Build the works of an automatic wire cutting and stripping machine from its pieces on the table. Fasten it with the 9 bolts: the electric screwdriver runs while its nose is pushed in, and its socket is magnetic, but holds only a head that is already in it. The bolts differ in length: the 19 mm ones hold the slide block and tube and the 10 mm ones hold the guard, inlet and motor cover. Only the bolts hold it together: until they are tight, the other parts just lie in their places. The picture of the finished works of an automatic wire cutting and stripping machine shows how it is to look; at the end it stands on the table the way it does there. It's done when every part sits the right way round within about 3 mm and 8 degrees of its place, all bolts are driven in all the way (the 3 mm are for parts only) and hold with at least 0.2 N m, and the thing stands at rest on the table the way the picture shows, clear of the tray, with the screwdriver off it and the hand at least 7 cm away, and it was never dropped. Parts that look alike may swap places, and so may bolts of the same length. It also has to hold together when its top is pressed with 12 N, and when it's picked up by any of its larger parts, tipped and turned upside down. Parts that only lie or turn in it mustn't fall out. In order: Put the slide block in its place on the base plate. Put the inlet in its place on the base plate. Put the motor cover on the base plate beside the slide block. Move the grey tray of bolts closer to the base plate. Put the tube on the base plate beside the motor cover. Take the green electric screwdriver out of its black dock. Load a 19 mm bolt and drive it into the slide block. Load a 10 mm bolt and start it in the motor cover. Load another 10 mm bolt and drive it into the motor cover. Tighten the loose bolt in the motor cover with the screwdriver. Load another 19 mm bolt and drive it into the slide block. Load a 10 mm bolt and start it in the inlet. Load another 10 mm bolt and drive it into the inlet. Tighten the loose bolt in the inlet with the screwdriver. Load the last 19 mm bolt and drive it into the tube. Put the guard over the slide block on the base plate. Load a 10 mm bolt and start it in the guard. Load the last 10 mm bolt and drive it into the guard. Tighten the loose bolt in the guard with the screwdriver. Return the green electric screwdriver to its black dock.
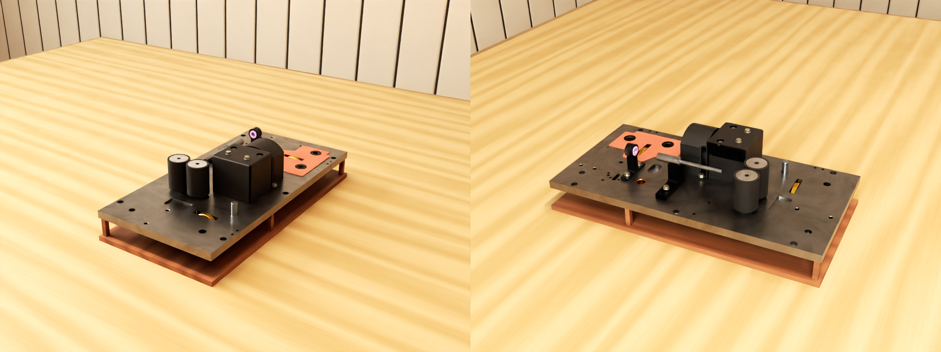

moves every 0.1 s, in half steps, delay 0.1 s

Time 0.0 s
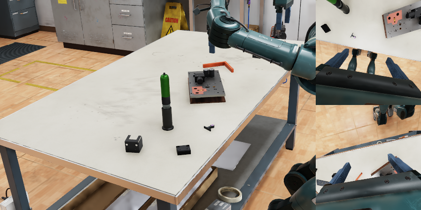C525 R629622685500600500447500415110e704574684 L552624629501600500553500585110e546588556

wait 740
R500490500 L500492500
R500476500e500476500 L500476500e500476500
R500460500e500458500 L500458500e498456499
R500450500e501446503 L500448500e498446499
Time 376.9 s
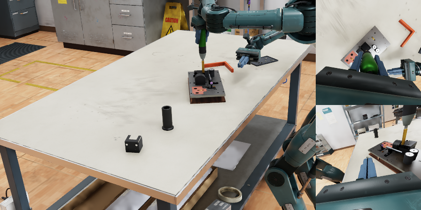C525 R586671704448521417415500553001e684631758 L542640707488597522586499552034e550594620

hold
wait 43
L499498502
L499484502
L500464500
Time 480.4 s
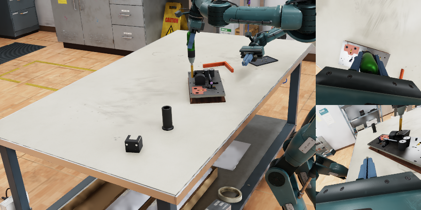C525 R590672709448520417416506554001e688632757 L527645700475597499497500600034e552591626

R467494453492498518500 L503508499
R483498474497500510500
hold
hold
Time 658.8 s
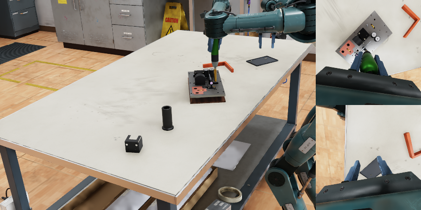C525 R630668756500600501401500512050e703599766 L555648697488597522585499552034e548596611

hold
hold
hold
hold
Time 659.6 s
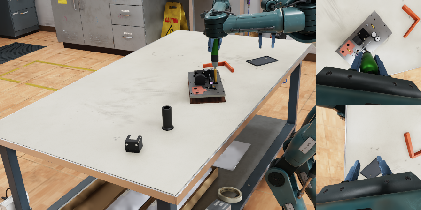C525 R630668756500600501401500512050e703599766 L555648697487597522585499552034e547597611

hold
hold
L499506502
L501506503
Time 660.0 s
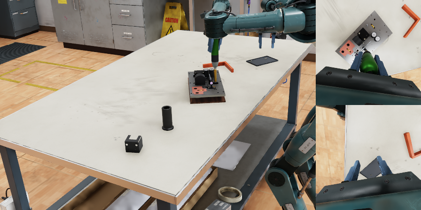C525 R630668756500600501401500512050e703599766 L555648697487597522585499552034e547597611

hold
L500506500
hold
hold
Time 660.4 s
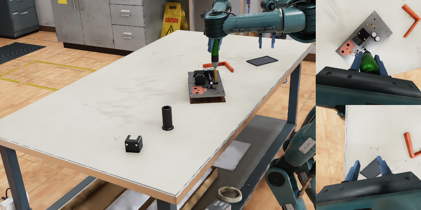C525 R630668756500600501401500512050e703599766 L555648697487597522585499552034e548597611

hold
hold
L499506502
hold
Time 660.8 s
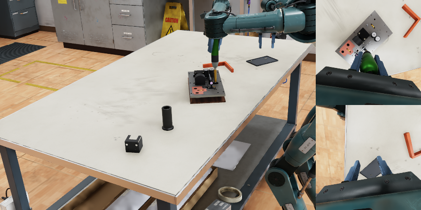C525 R630668756500600501401500512050e703599766 L555648697487597522585499552034e548597611

hold
L500506500
hold
hold
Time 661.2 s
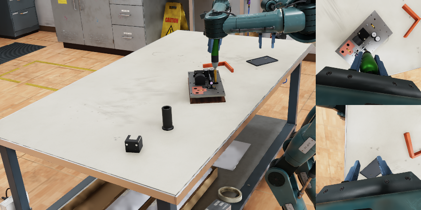C525 R630668756500600501401500512050e703599766 L555649697487597522585499552034e548597611

L500506500
L498506499
hold
L500506500
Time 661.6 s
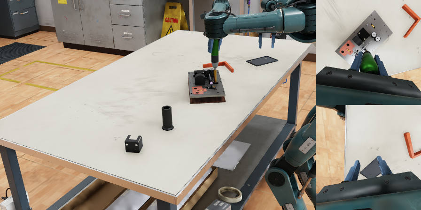C525 R630668756500600501401500512050e703599766 L555649697488597522585499552034e547597611

hold
hold
L499506502
L499508502
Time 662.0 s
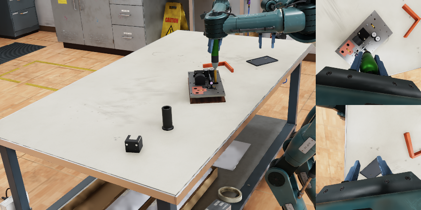C525 R630668756500600501401500512050e703599766 L555649697487597522585499552034e548597611

hold
hold
hold
hold
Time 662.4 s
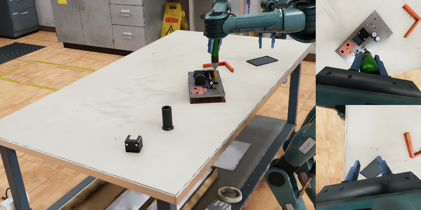C525 R630668756500600501401499512050e703599766 L555649697487597522585499553034e548597611

hold
hold
hold
hold
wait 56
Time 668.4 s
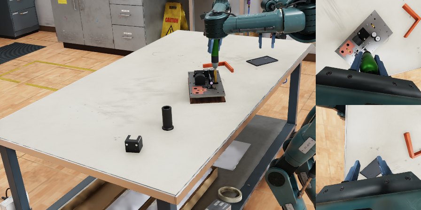C525 R630668756500600501401500512050e703599766 L555649697488597522585499552034e548597611

hold
hold
hold
hold
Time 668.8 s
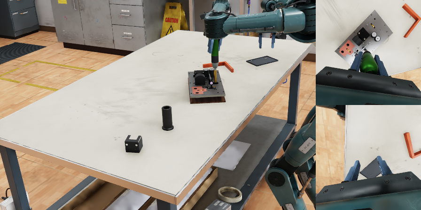C525 R630668756500600501401500512050e703599766 L555649697488597522585499552034e548597611

hold
hold
hold
hold
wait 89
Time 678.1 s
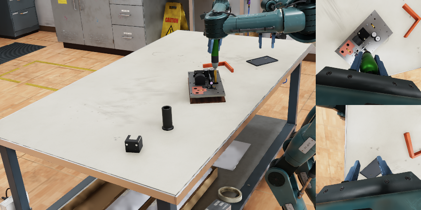C525 R630668756500600501401500512050e703599766 L555649697488597522585499552034e548597611

hold
hold
hold
hold
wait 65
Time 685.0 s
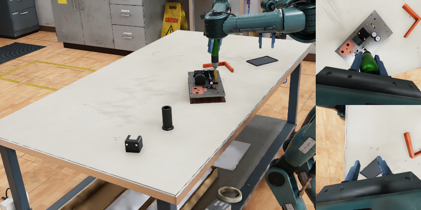C525 R630668756500600501401500512050e703599766 L555649697488597522585499552034e548597611

hold
hold
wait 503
R495500497500500500503 L497504501
R476494489501500498500 L498494499
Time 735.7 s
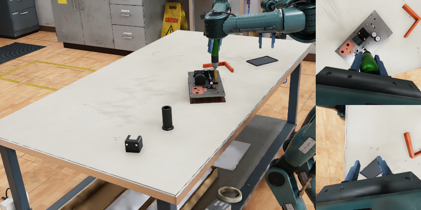C525 R629668755500600501401500512053e703599766 L555649697488597522585499552034e548597611

R455488479503502499505 L497478498
R430486465503502499500 L497460498
R416486454500502500504 L498436496
R405486448497504501500 L500430493
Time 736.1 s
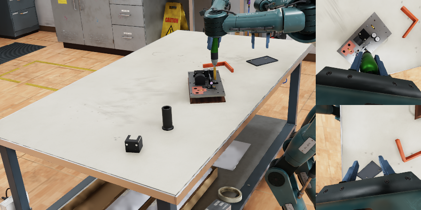C525 R613665747500600501401500514062e688603768 L554639696488597522585499552034e547593611

R400488445497504501504 L494432483500498500500
R401492448502504501500 L485442454500494500500
R403494452507504500505 L479452428500492500500
R407494454515504497500 L479466412498488499500
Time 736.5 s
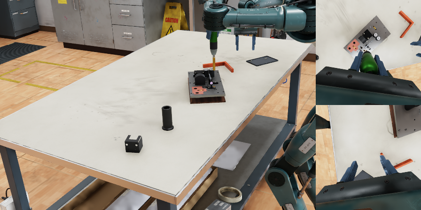C525 R594663737501600502401500517071e663606765 L552629687487597522583499555034e546588602

R409496457528504495505 L480480406498484499500
R410502460544504491500 L481488404498482499500
R415504463557504489500 L480490401498480499500
R433506473567504488500e373474393 L481492397498476499500
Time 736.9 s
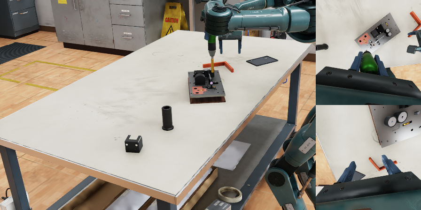C525 R575663728508594532402501521076e635605749 L547626667485597519575499566034e547587583

R453508485569502489500e394464391 L482492395498472499500
R473510494558500492500e424472408 L482496395498470499500
R488512500539500492505e455490433 L481500397498466499500
R495506501521500496500 L481496397500462500500
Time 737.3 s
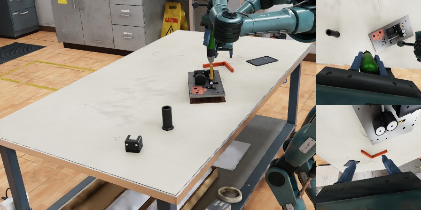C525 R568665726515572567402500522076e617600729 L543625644481597514558499581034e553587562

L483492401500460500500
R502504501500500500497 L489494406500460500500
L494494418501462503500
L500496436501470503500
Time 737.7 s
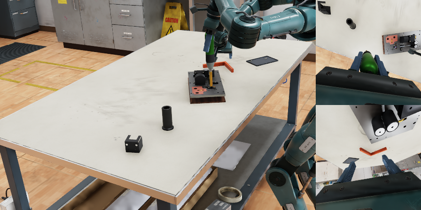C525 R567666726516570569403500522078e617600728 L540624623477597509532499595034e563587546

L504498456499480502500
L503498479
R500500500 L501498494
hold
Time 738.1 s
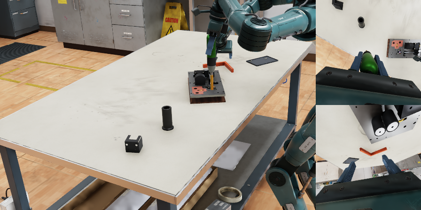C525 R568666726516571569403500522078e617600728 L541624617475597506523500597034e567588541

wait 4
B500502500
B500504500
B500506500
B500507500
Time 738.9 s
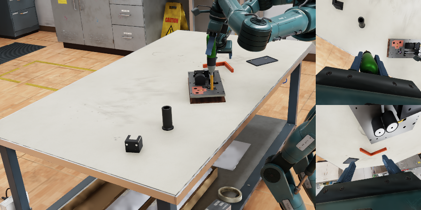C525 R567666725516571569403500522078e616600726 L540624616476597506523500597034e566588540

B500509500
B500511500
B500513500
B500514500
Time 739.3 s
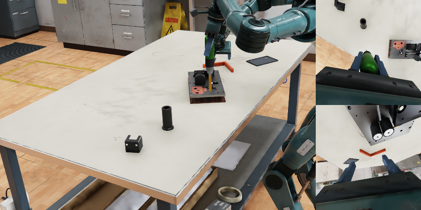C525 R565666722516571569403500522078e613600723 L538624613475597506523500597034e563588536

B500516500
B500517500
B500519500
B499521500
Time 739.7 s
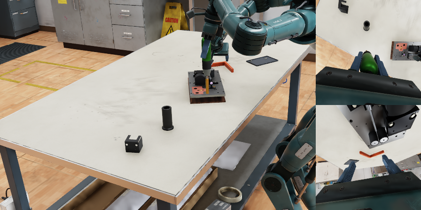C525 R560666715516571569403500522078e609600716 L534624606475597506523500597034e559588530

B499523500
B500524500
B500525500
B500527499
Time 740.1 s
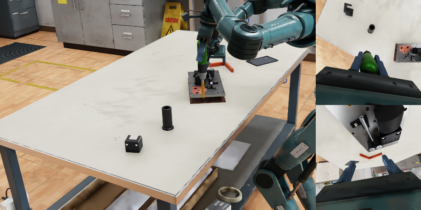C525 R556666707516571569403500522078e604600707 L529624598475597506523500597034e554588521

B500528499
B500529500
B500531500
B500532500
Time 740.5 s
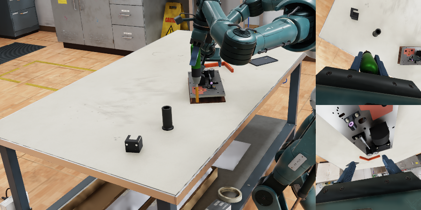C525 R548666695516571569403500522078e597600697 L521624586475597506524500597034e547588510

B499533500
B499534500
B500535500
B500536500
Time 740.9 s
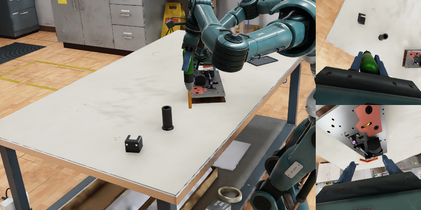C525 R540666682516570569403500522078e590600684 L513624574475597506524500597034e539588498

B500537500
B500537500
B500538500
B499539499
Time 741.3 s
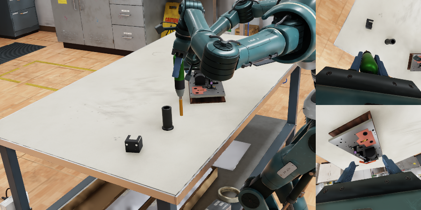C525 R533666670516571569403500522078e581600670 L506624562476597506524500597034e530588484

B499539499
B500539500
B500540500
B500541500
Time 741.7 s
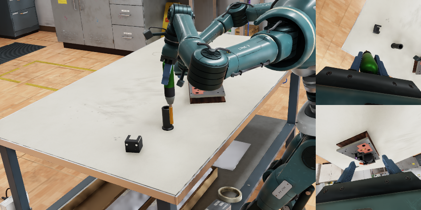C525 R524666656516571569403500523078e572600656 L497624547475597506524500597034e521588470

B500541500
B500541500
B499541500
B499541500
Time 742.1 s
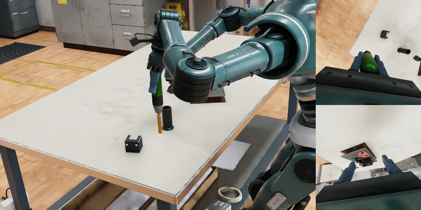C525 R513666639516571569403500523078e562600640 L486624530476597506524500597034e512588454

B500540499
B500540499
B500540500
B499540500
